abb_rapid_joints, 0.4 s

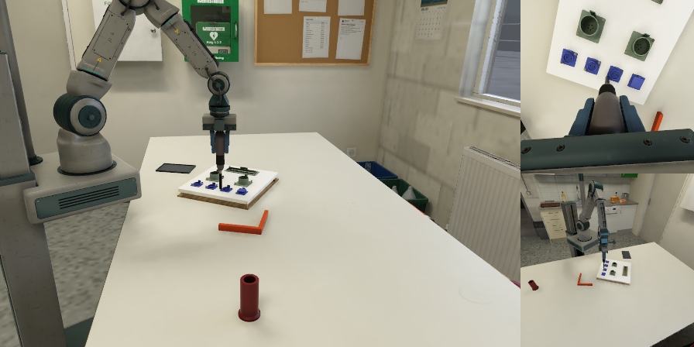R joints -9 26 -31 121 23 38 -91, 463 -115 186, 0 1 -100, 80 -59 0, 34. Torso joints 546. Base. Camera -253 -1186 569, 60 72 -34, 77 -64 2
MoveAbsJ [-9.4,26.1,-30.8,121.3,22.8,38.2,-90.6], vmax, fine, tool0;
g_MoveTo 34.4;
Set_torso [546.5];
Set_base [0.0,0.0,0.0];

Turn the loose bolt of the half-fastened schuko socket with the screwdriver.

MoveAbsJ [-10.3,26.1,-31.5,121.3,21.9,38.0,-89.6], vmax, fine, tool0;
g_MoveTo 24.4;
